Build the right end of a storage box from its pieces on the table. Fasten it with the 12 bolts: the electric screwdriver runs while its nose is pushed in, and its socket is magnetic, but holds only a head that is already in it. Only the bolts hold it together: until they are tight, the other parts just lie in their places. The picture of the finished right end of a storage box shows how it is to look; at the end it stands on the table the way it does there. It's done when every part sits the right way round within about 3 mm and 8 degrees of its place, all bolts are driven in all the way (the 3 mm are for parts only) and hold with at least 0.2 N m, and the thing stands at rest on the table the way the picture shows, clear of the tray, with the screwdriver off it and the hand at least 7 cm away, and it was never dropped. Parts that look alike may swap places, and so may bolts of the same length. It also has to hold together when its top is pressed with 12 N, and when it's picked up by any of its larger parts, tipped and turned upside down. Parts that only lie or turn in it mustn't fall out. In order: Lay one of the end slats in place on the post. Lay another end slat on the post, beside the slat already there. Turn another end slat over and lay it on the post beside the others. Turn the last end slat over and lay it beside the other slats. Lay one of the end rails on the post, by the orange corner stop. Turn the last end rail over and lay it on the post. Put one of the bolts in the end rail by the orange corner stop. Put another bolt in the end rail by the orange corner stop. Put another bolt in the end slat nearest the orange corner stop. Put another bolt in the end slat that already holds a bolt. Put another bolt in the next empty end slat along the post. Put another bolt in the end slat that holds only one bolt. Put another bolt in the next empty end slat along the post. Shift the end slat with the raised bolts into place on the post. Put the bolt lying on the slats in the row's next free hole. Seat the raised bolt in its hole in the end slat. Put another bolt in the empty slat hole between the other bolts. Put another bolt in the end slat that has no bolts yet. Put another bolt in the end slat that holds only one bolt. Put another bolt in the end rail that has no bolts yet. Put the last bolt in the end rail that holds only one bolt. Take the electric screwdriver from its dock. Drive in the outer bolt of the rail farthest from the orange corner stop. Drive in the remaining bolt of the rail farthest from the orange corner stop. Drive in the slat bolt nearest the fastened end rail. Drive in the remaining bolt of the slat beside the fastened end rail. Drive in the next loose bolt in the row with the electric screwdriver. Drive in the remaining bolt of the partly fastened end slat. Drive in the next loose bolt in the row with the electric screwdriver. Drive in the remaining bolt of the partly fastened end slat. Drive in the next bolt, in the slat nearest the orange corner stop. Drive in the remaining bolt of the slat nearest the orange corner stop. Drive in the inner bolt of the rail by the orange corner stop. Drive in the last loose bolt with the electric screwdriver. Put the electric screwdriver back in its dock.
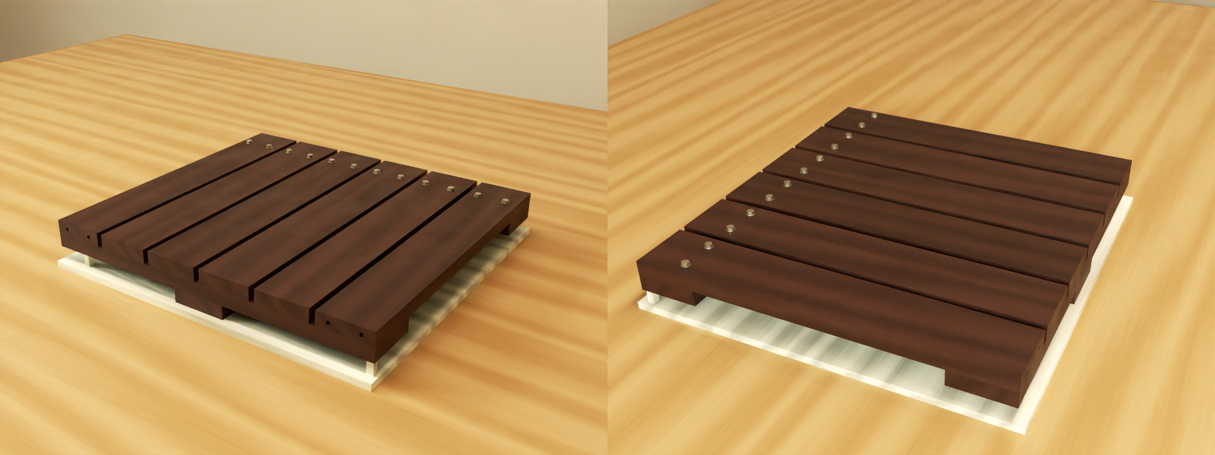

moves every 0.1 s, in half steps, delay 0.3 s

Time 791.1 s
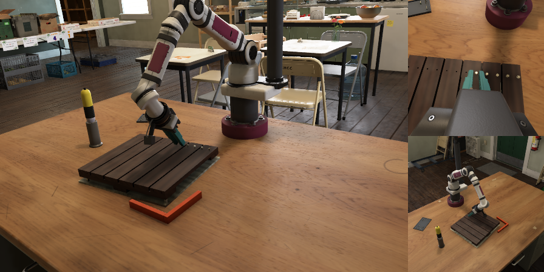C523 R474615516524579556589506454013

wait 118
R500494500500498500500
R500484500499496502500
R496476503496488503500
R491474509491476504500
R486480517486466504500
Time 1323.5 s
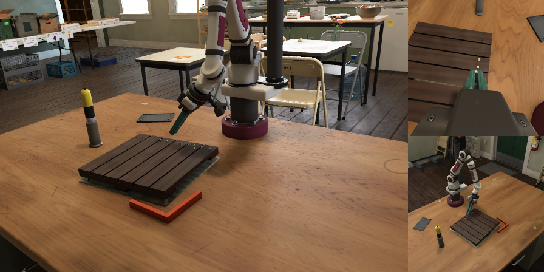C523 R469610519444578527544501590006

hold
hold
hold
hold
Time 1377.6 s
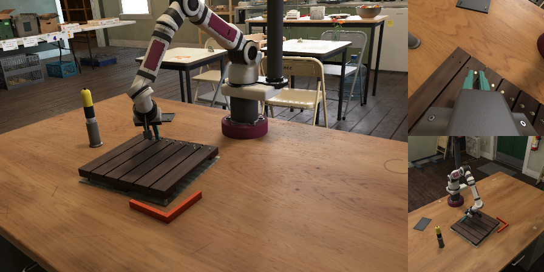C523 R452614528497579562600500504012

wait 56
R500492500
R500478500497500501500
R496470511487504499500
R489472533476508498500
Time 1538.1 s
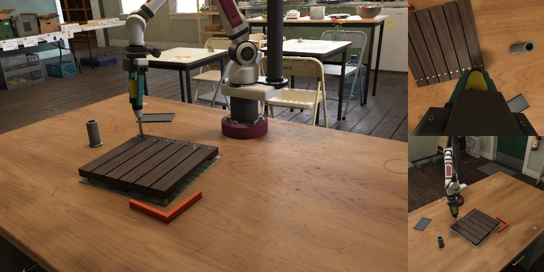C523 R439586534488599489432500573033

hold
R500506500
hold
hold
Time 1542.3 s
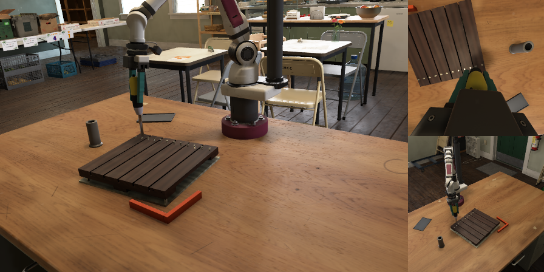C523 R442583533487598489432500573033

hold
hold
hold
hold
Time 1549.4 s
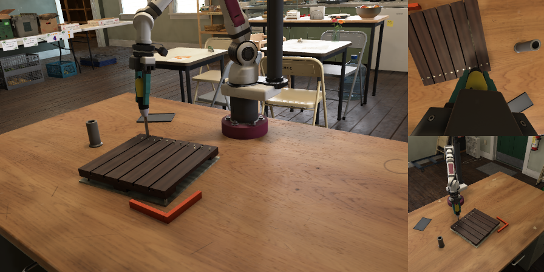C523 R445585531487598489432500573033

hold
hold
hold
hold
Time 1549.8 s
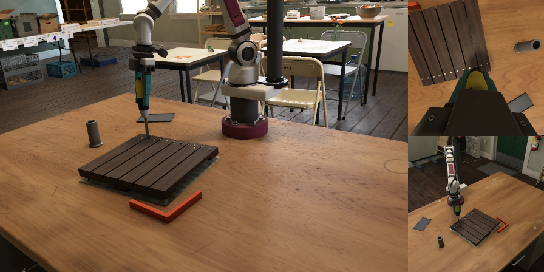C523 R445586531487598489432499573033

hold
hold
hold
hold
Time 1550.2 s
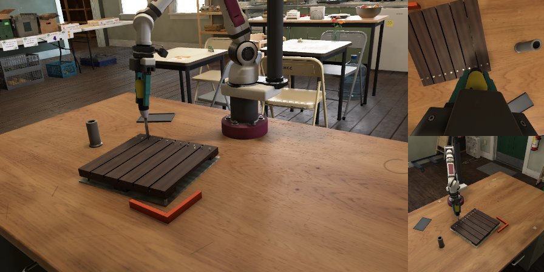C523 R445586531487598489432499573033

hold
R502506501
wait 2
R500504500
hold
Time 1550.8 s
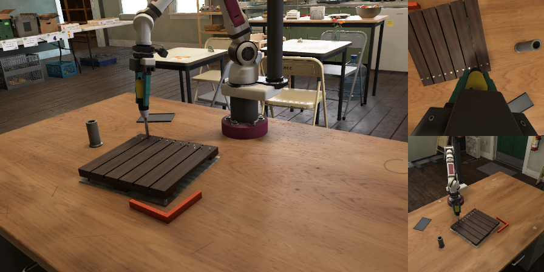C523 R445586531487598488432499573033

hold
hold
hold
hold
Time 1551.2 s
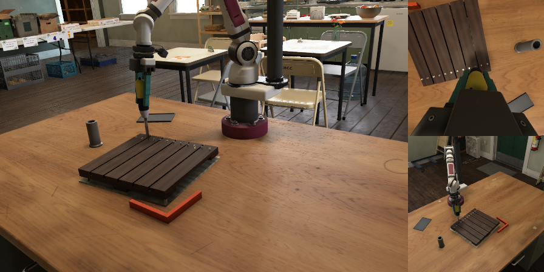C523 R445586531487598489432499573033

hold
hold
R500506500
hold
R500506500
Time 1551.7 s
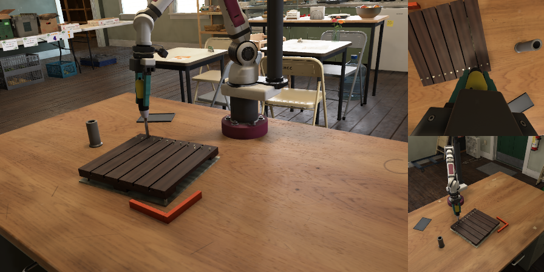C523 R445586531487598489432499573033

hold
hold
R500506500
hold
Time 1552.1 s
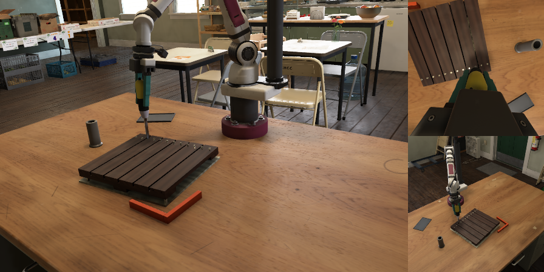C523 R445586531487599489432500573033

R500506500
hold
R500506500
hold
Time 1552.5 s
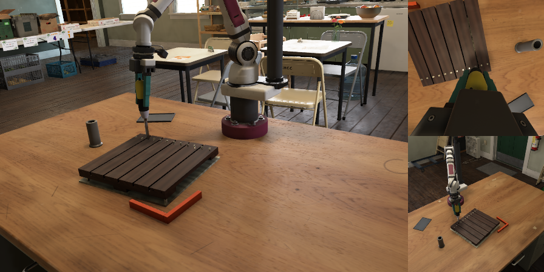C523 R445586531487599489432500573033

R500506500
R502506501
hold
R500506500
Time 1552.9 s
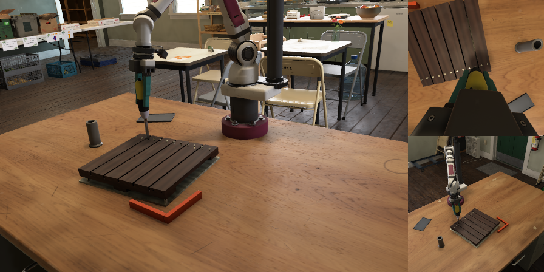C523 R445587531487599489432500573033

hold
R499506502
hold
R500506500
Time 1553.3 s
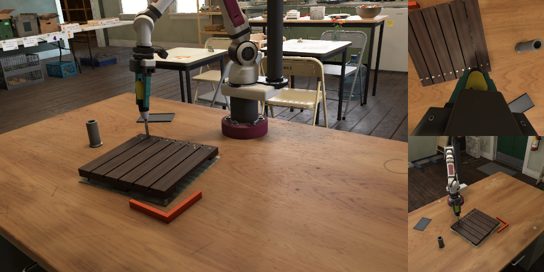C523 R445587531487599489432500573033

R500508500
hold
hold
R502506501
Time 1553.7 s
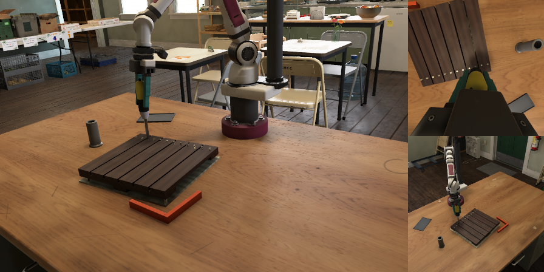C523 R445587531487599489432500573033

hold
R500506500
R500506500
hold
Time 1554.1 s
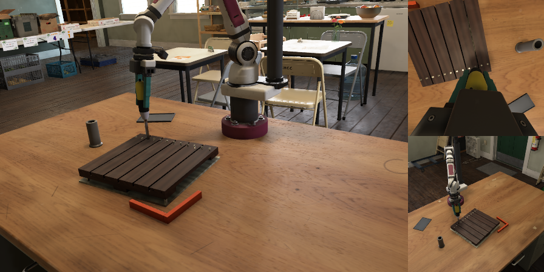C523 R445587531487598488432500573033

R502508501
hold
hold
R500506500
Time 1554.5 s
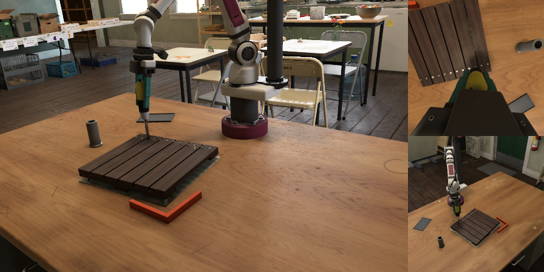C523 R445587531487598488432500573033

hold
R500508500
hold
hold
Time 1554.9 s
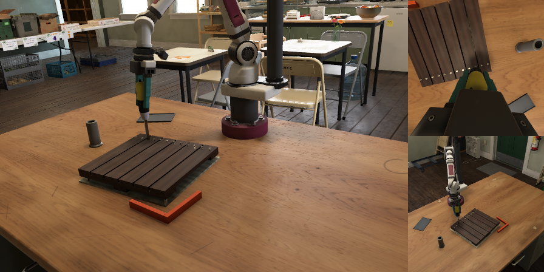C523 R445588531487598488432500573033

hold
hold
hold
hold
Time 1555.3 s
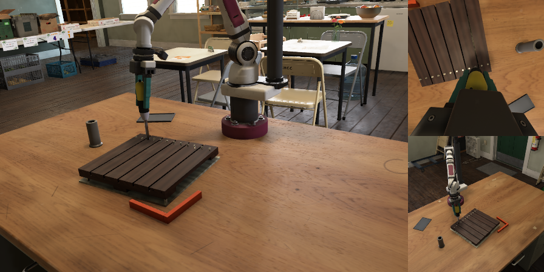C523 R445588531487598488431500573033

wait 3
R502500501
R502490501
R500482500
R503478499
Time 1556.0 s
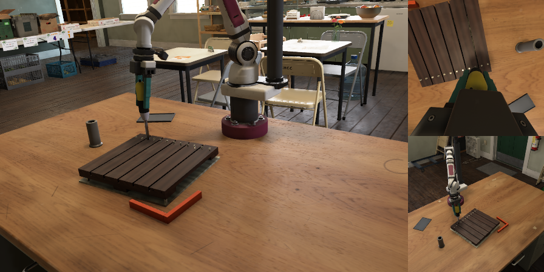C523 R445588531487598488432500573033

R514476492
R525482484
R529490484
R525496489
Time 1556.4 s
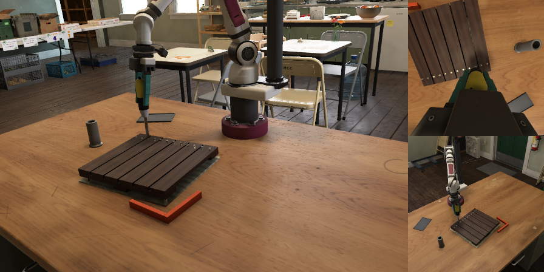C523 R446584531487598489432499573033

R513498493
hold
hold
hold
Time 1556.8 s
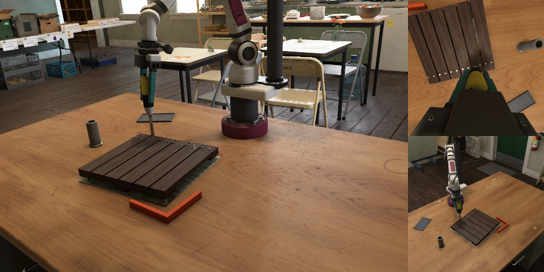C523 R451583528487598489432499573033

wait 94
R500504500
R501508498
R499510497
R498508499
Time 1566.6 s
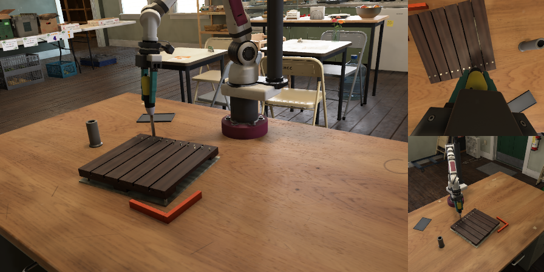C523 R451583528487598489432499573033

R499508502
R502508501
R500508500
R500508500
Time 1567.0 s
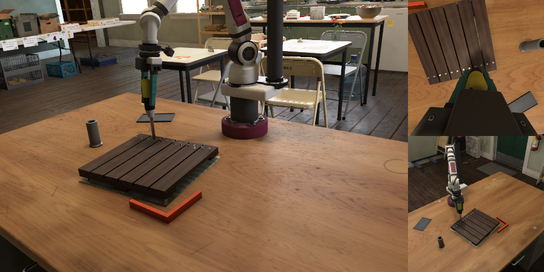C523 R451585528487598488432500573033

R499506502
R499506502
hold
hold
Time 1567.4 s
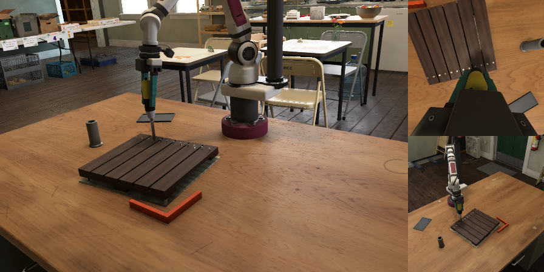C523 R451586528487599489432500573033

hold
hold
hold
hold
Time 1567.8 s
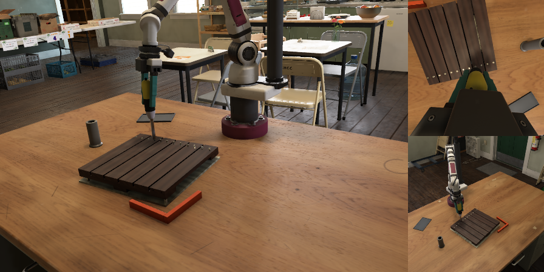C523 R451586528487599488432500573033

hold
hold
R500506500
hold
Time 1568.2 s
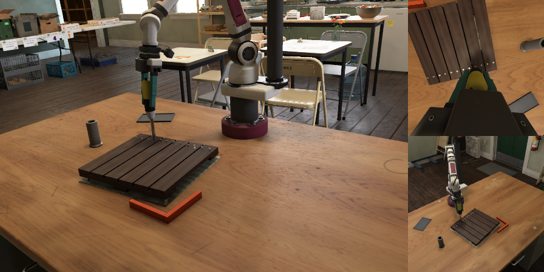C523 R451586528487599488432500573033

hold
hold
hold
R499506502
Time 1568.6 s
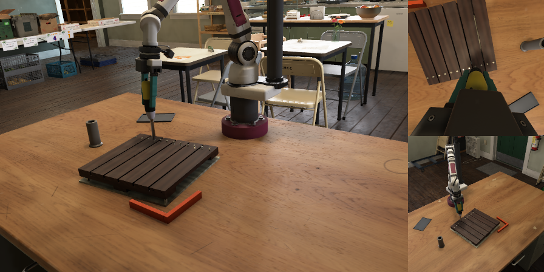C523 R451586528487599489432500573033

hold
R500506500
hold
hold
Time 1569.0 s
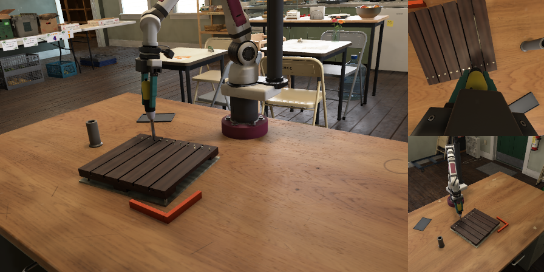C523 R451586528487599488432500573033

hold
R500506500
hold
R500506500
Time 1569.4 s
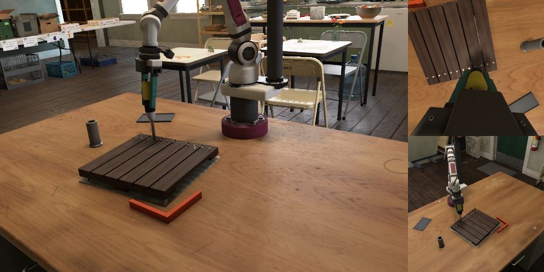C523 R451587528487599489432500573033

hold
R500506500
hold
R500506500
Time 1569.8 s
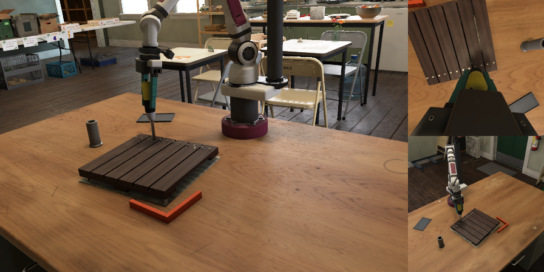C523 R451587528487599489432500573033

hold
R500506500
hold
R500506500
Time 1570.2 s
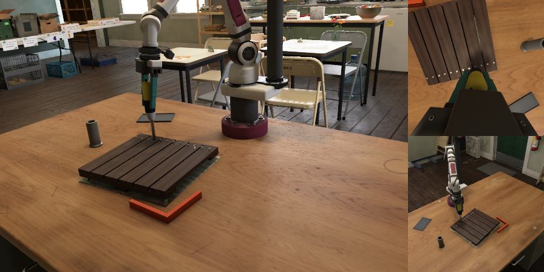C523 R451587528487599489432500573033

hold
R500508500
hold
R499506502
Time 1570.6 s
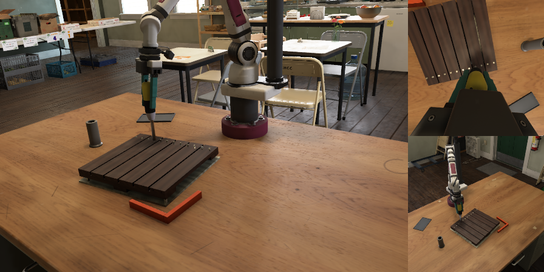C523 R451587528487599489432500573033

R499506502
hold
R500506500
hold
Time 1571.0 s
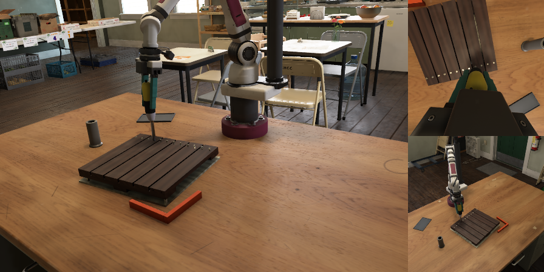C523 R451587528487599488432500573033

R500506500
hold
R500508500
hold
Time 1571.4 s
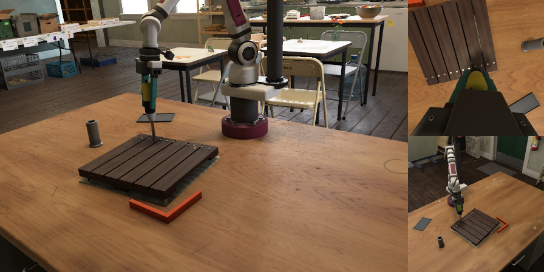C523 R451588528487599489432500573033

hold
hold
hold
hold
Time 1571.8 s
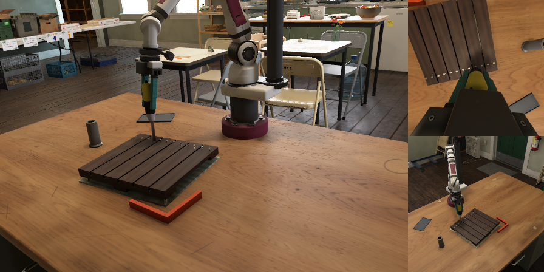C523 R451588528487599489432500573033

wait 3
R499502502
R499496502
R500490500
R500482500
